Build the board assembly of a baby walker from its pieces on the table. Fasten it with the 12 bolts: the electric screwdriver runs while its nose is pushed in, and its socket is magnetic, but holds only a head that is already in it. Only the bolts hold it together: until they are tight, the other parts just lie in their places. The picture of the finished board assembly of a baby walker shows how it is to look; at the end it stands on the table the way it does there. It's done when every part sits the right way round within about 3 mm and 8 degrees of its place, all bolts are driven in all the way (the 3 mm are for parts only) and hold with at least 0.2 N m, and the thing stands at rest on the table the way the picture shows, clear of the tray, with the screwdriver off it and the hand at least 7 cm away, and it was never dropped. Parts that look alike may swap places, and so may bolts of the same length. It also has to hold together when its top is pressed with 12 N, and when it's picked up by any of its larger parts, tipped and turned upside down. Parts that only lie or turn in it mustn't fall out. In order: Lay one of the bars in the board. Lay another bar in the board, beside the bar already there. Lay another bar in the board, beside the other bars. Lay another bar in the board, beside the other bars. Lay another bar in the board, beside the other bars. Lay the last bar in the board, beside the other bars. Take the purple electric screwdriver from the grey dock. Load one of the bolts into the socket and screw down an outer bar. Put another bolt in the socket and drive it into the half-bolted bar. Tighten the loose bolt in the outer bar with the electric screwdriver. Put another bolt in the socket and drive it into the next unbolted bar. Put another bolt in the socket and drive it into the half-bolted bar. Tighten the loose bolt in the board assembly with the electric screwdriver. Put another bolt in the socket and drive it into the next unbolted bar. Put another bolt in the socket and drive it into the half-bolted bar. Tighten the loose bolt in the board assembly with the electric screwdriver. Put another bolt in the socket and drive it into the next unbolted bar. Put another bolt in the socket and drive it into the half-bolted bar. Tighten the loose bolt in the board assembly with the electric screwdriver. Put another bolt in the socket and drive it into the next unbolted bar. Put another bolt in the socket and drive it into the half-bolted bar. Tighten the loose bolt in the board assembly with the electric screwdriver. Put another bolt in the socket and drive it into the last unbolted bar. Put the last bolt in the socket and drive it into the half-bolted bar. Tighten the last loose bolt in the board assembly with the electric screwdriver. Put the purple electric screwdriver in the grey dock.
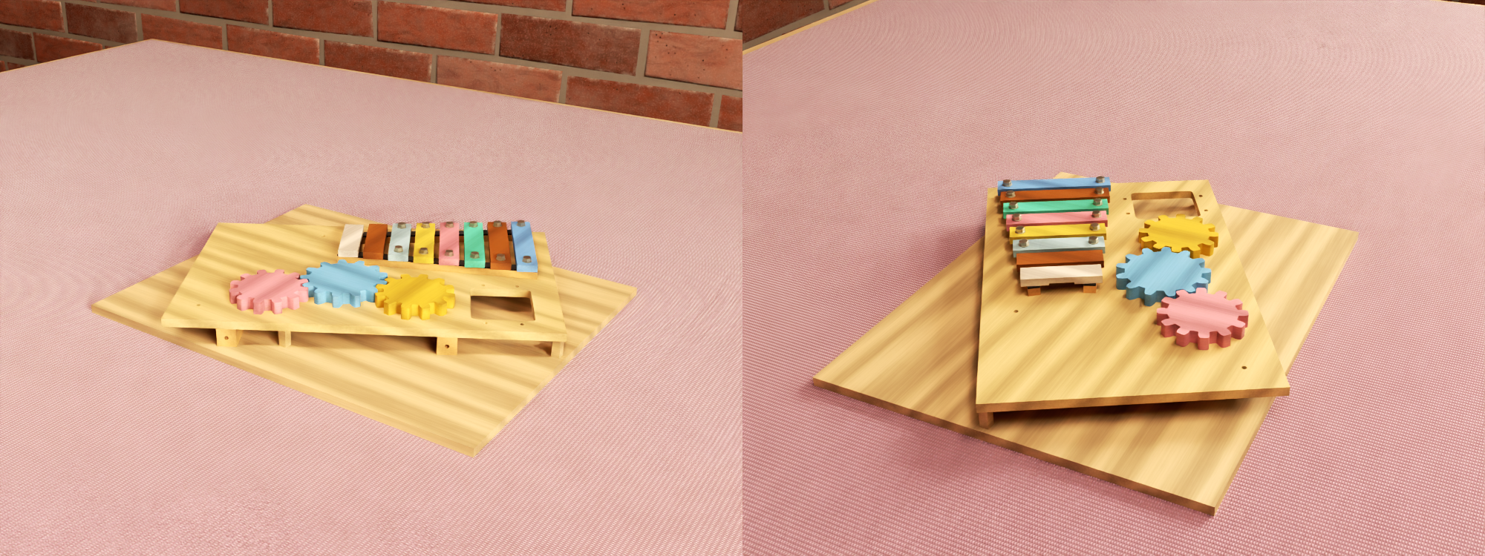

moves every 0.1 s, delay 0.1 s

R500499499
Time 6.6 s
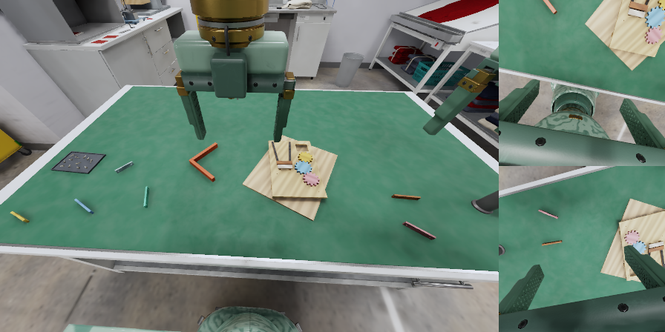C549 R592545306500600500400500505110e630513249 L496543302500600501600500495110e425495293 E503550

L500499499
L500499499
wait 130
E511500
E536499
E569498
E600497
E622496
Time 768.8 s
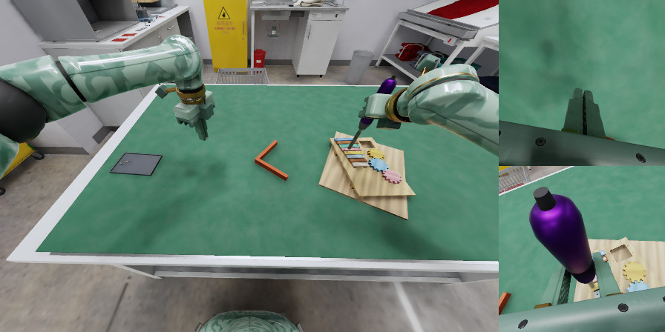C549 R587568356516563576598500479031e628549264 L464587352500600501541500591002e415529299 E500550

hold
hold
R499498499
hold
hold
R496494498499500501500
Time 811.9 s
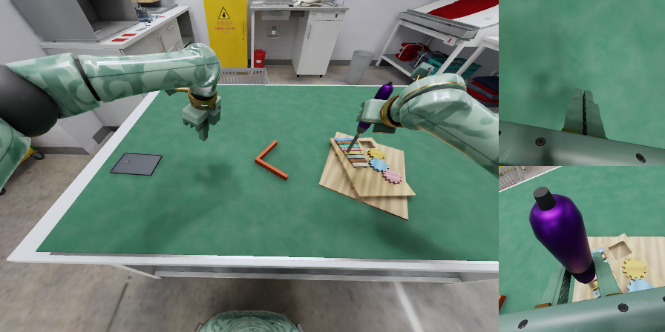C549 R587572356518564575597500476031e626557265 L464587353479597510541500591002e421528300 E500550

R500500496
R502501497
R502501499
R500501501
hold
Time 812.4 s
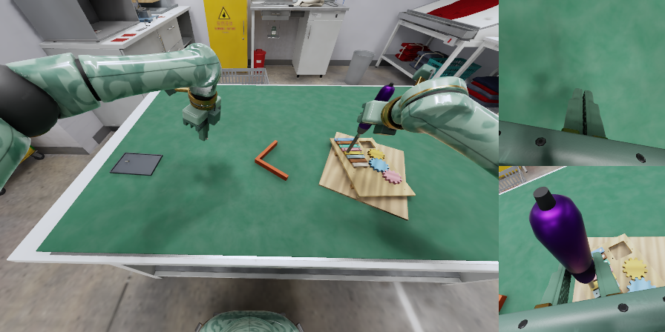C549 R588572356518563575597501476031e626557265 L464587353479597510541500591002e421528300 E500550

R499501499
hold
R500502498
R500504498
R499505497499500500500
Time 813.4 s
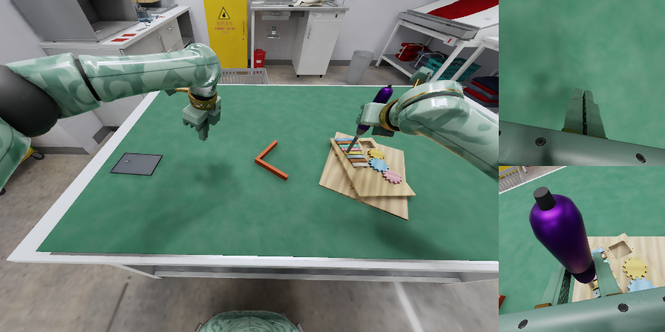C549 R588573356519562576597500476031e626557264 L464587353479597510542500591002e421528300 E500550

hold
hold
hold
hold
hold
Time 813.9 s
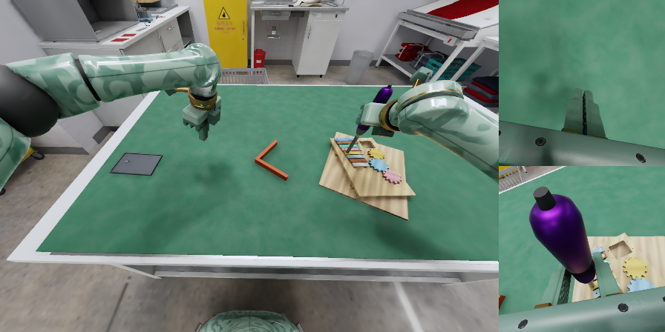C549 R588573356519562576597500476031e626557264 L464587353479597510542500591002e421528300 E500550

hold
hold
hold
R500503499
R500504499
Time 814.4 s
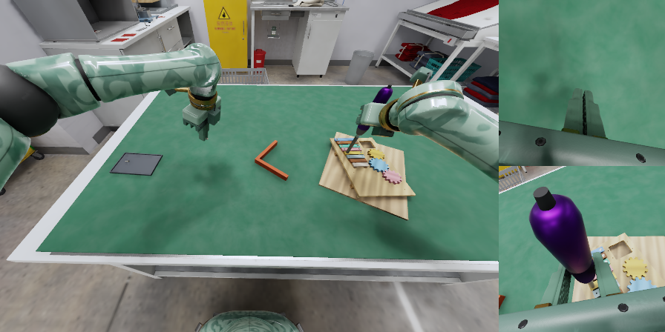C549 R588573356519562576597500476031e626557264 L464587353479597510542500591002e421528300 E500550

R500505499
hold
hold
hold
hold
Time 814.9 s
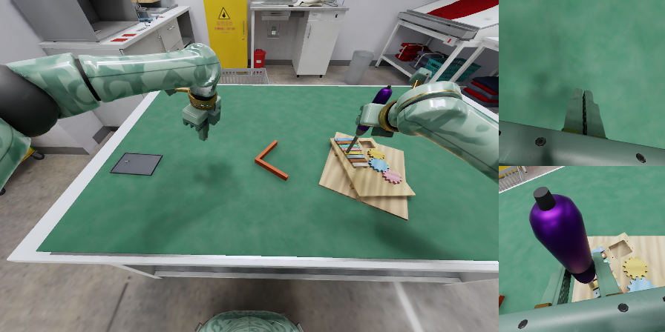C549 R588573356519562576597500476031e626557264 L464587353479597510541500591002e421528300 E500550

R500504500
hold
hold
hold
hold
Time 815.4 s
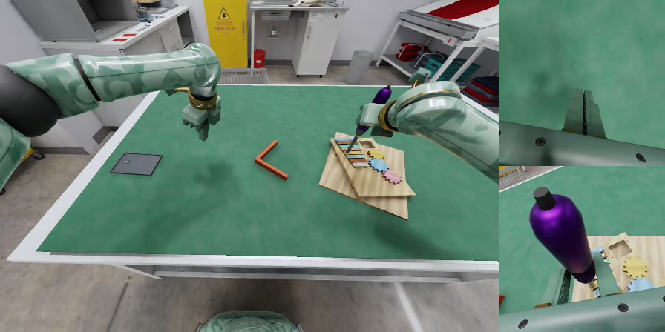C549 R588573356519563576597500476031e626557264 L464587353479597510542500591002e421528300 E500550

R500504499
R500504499
hold
hold
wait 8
R500503499499499500500
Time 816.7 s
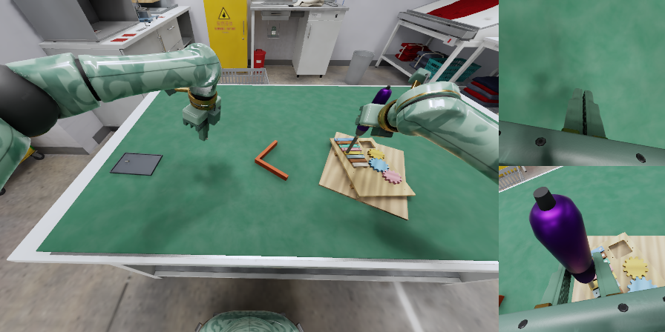C549 R588574356519562576597500476031e626558264 L464587353479597510542500591002e421528300 E500550

R500502500499497500500
R500496501499497500500
R500485500499498500500
R499481500
R499485499
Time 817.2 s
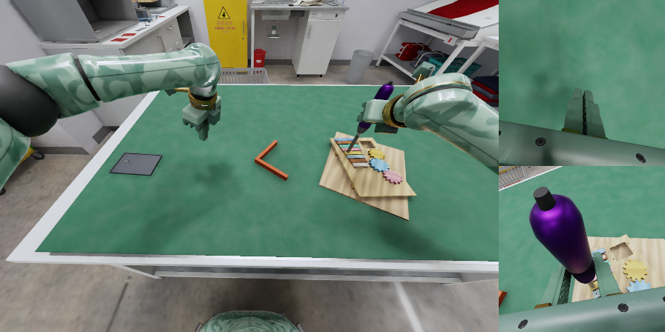C549 R587570356516563576598500480031e626556264 L464587353479597510541500591002e420527300 E500550

R499495499
hold
hold
hold
hold
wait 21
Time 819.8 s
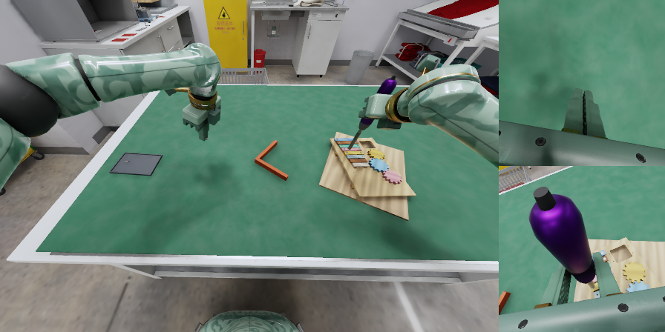C549 R587568356516563576598500480031e626555265 L464587353479597510542500591002e421528300 E500550

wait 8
R499497498
R493491496499502503500
R485485494497505506500
R469488491495509512500
R454494488493512518500
R447498487493514520500
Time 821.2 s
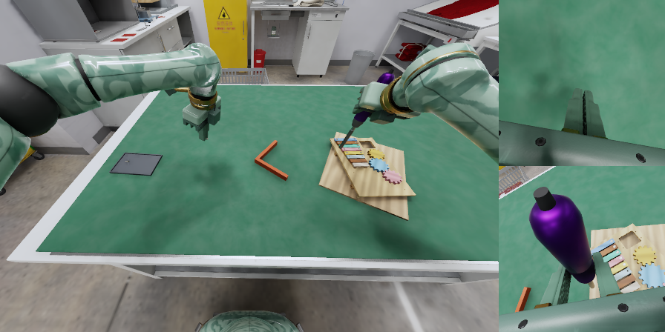C549 R574564353513571569593516467031e620553274 L464587353479597510541500591002e421528300 E500550

R446501486495514521500
R445501486497514522500
R445501486498514522500
R446501486499514522500
R447502485501514523500
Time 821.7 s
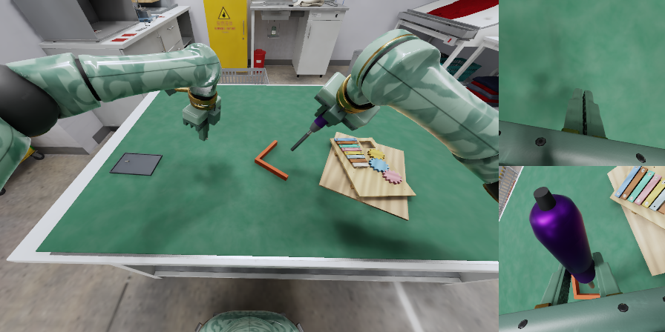C549 R545565345500578563567547443031e607552287 L464587353479597510541500591002e421528300 E500550

R448503486504514522500
R447504487506514521500e469513516
R446505488508514521500
R447506490509514520500
R450507492508512517500
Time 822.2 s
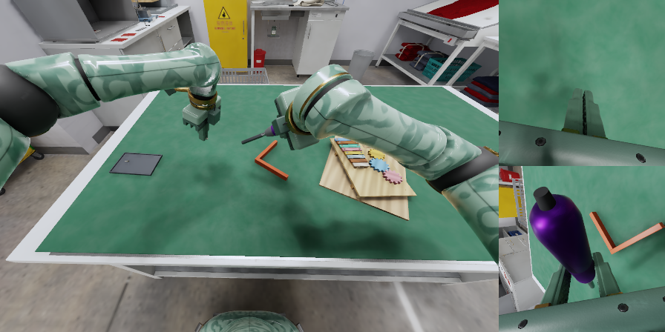C549 R516568339489567574526574437031e589558295 L464587353479597510541500591002e421527300 E500550

R454509495507510514500
R464509500505506508500
R475508505
R488505504
hold
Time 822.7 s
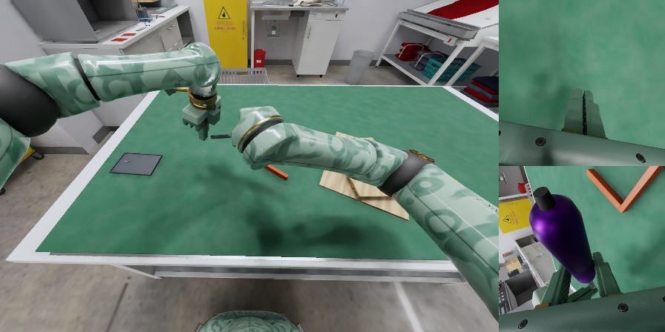C549 R499573340488560579510580441031e574563298 L464587353479597510541500591002e421527300 E500550

hold
hold
hold
R500499500500500501500
hold
hold
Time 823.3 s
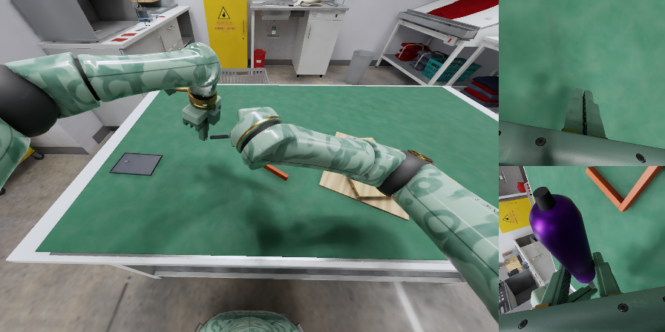C549 R498573340487560579509580441031e574563298 L464587353479597510542500591002e421527300 E500550

hold
hold
hold
hold
R500498499
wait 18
R499499499
R495502500
R491505501
R492503501
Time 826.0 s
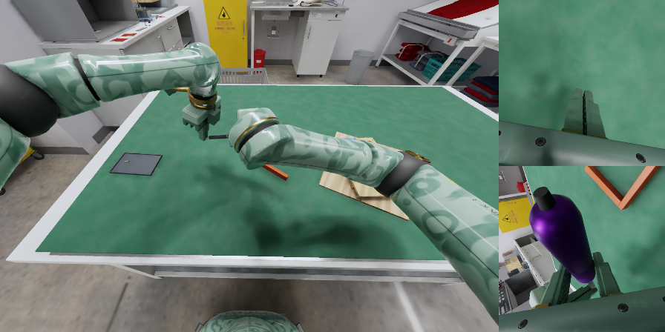C549 R497574340487560579509580441031e573564298 L464587353479597510541500591002e421527300 E500550

R495500500 L500498499
R499499500
R501500500
R501501499
R500501497
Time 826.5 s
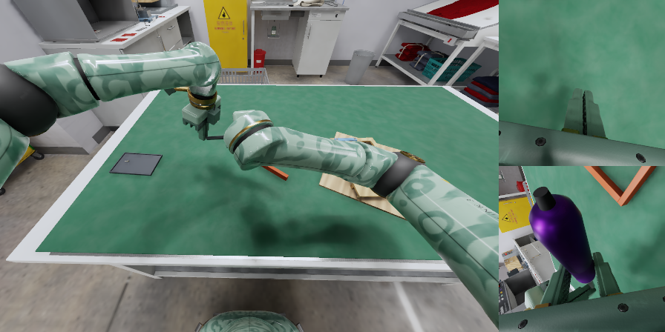C549 R495576341487560579509580441031e571564298 L464587353479597510541500591002e421527300 E500550

R499499497
R498497498
R499496500
R500497502
R501499501
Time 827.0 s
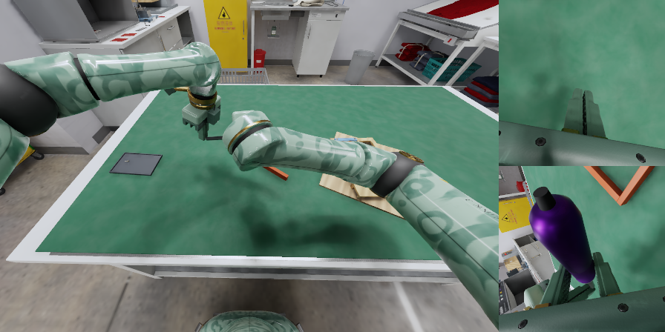C549 R495575341487560579509580441031e571564298 L464587353478597510541500591002e421527300 E500550

R501501500 L501499499
R499501498
R498499497
R498498498
R499497500
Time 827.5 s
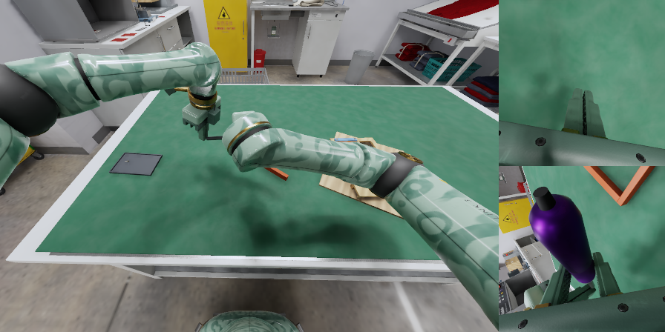C549 R495575341488560579509580441031e571564298 L464587353478597510542500591002e421527300 E500550

R499498500500499500500
R499500499
hold
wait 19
R499498499
R500496498
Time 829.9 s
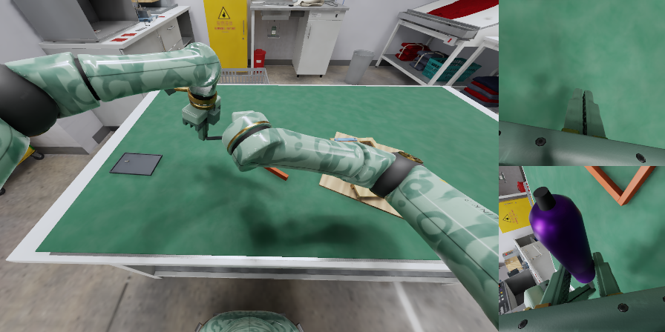C549 R495576341488559579509580441031e571564298 L463587353478597510541500591002e421527300 E500550

hold
R501499499
R501501499
R500501497
hold
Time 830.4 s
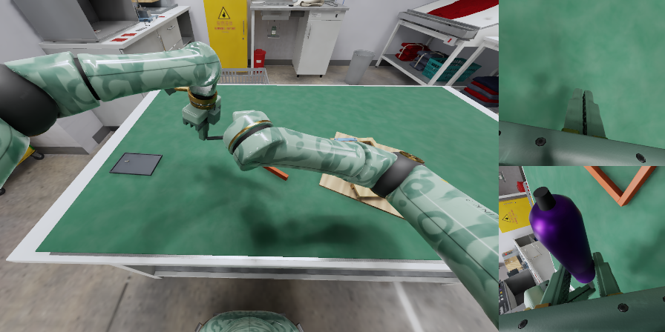C549 R495575341487560579509580441031e571564298 L464587353479597510542500591002e421527300 E500550

R498498498
R498497500
R499497501
R500498501
R501500501
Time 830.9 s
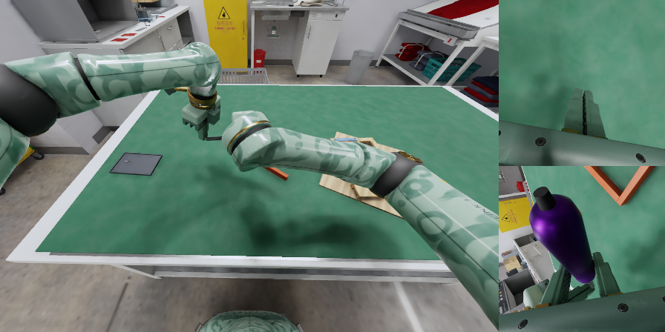C549 R495575340487560579510580441031e571564298 L463587353478597510541500591002e421527300 E500550

R500501499
R499500498
hold
R499497500
hold
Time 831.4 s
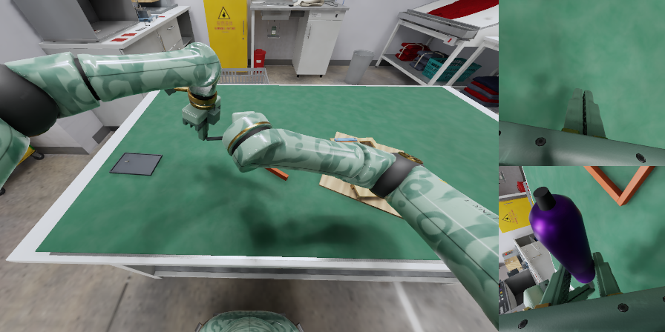C549 R495576340488560579509580441031e571564298 L463587353478597510541500591002e421527300 E500550

R499499500
hold
R500500499 L502499499500500499500
hold
hold
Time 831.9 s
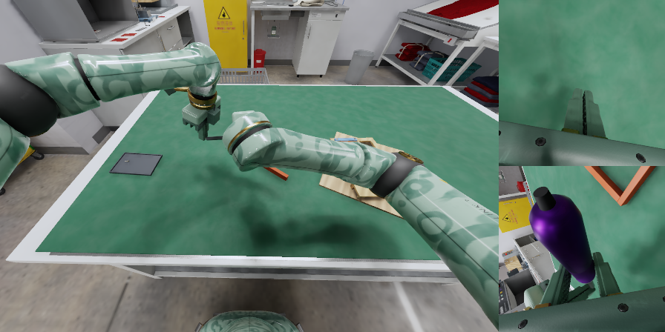C549 R495575341487560579509580441031e571565298 L464587353479597510541500591002e421527300 E500550

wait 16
R500498499
R500496499
R501497501
R501499502
R501501500 L500499499
R499501497
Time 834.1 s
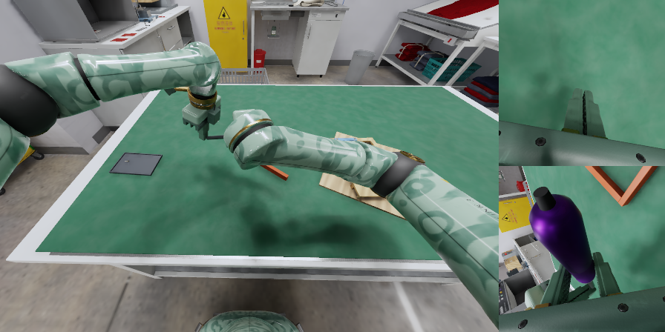C549 R495575341487560579509580441031e571564298 L464587353479597510541500591002e421527300 E500550

hold
R498497497
R499497499
R499497501
R500499501
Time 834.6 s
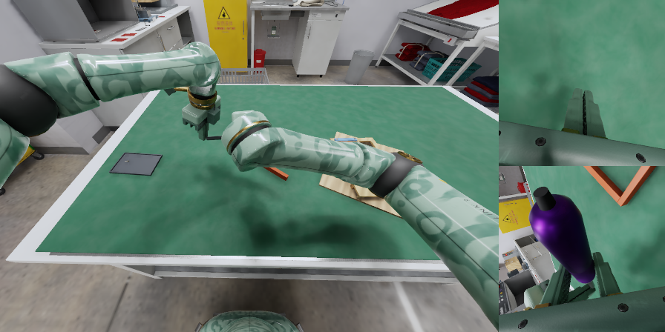C549 R495575341488560579509580441031e570564298 L464587353479597510541500591002e421527300 E500550

R501501499
R500501497
R499500496
R498498497
R498497499
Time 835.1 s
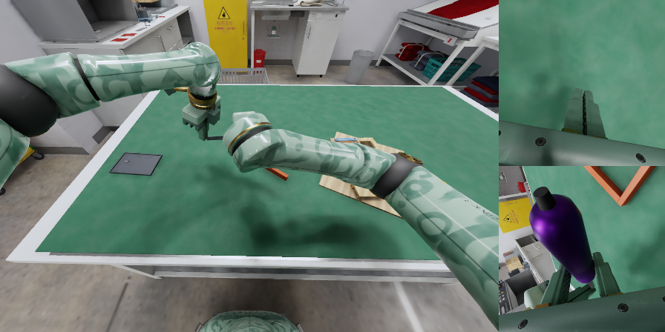C549 R495576340488559580509581442031e570565298 L464587353479597510541500591002e421527300 E500550

R498498500
R499500500
hold
hold
hold
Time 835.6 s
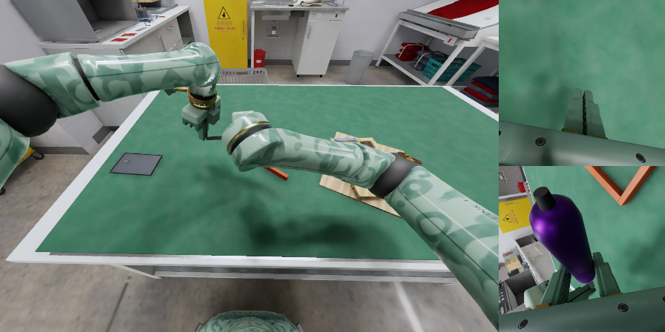C549 R495576341488559580509580441031e570565298 L463587353479597510541500591002e420527300 E500550

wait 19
R499498498
R500497498
R501497499
R501499500
R501500500
R500501498
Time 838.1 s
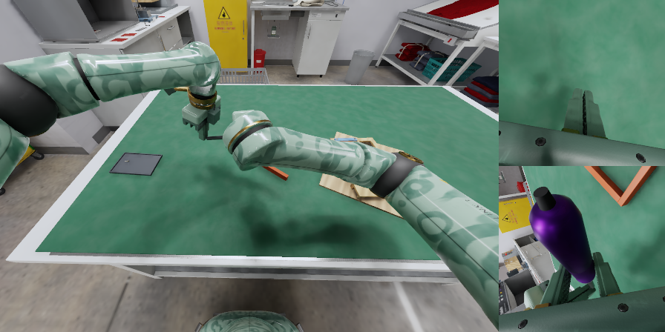C549 R495575341487560579509580441031e571565298 L464587353479597510541500591002e420527300 E500550

R499500497
R498498496
R498497498
R499498500
R501499501
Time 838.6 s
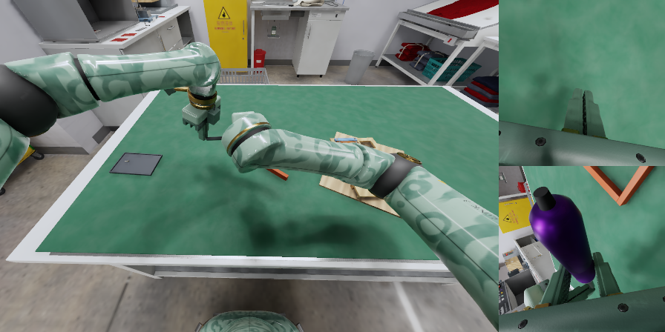C549 R495575340488560579509580441031e571565298 L464587353479597510541500591002e421527300 E500550

R501501501
R500501499
R498500498
R498497498
R498496500
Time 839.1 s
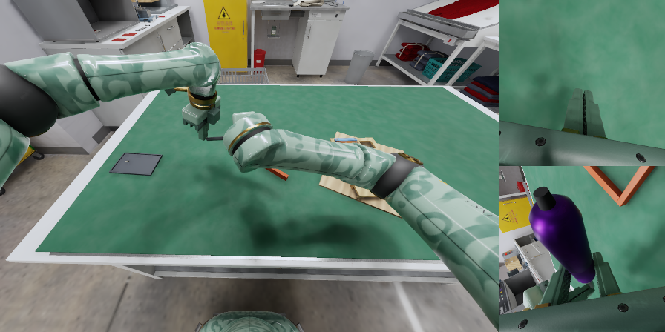C549 R495576340488560579509580441031e570565298 L463587353479597510541500591002e420527300 E500550

R499498500
hold
R500500499
hold
hold
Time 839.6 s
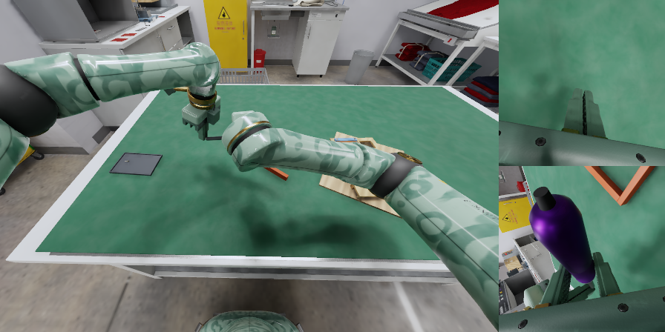C549 R495575340487560579509580441031e571565298 L463587353479597510541500591002e421527300 E500550

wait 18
R500497499
R500497500
R501498501
R502500501
R501502499
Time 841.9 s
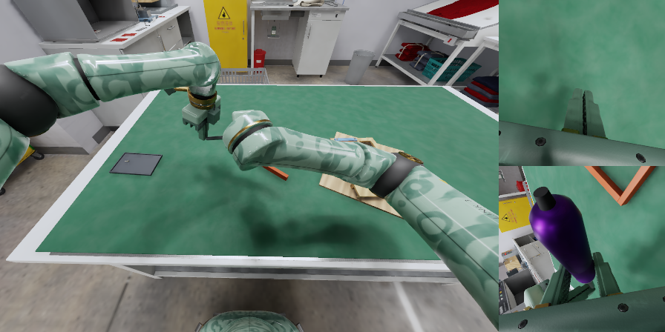C549 R495575341487560579509580441031e571565298 L464587353479597510541500591002e421527300 E500550

R500500498
R498498497
R498496499
R499497501
hold
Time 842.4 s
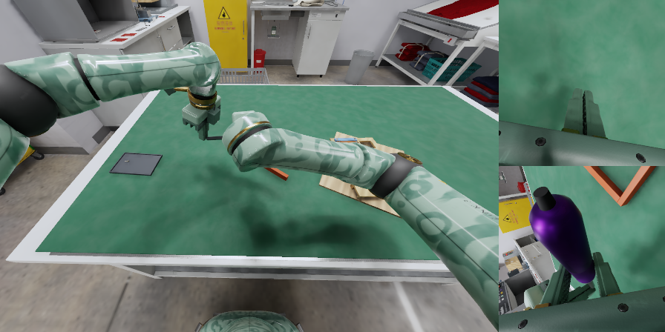C549 R495575341488560579509580441031e570565298 L464587353479597510541500591002e421527300 E500550

R500500500
R499500498
R499499497
R498498497
R498497499
